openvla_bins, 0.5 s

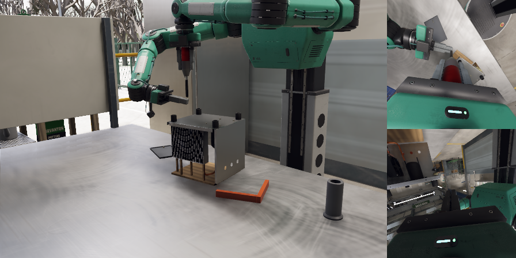R -33 -108 1347, 94 23 -26, 31 -24 92, 2. L -28 -235 1313, 3 97 24, 98 2 -19, 34. Camera 438, -3 -97 -24

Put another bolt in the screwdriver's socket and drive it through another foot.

128 128 128 128 128 128 1 129 128 130 129 198 147 56
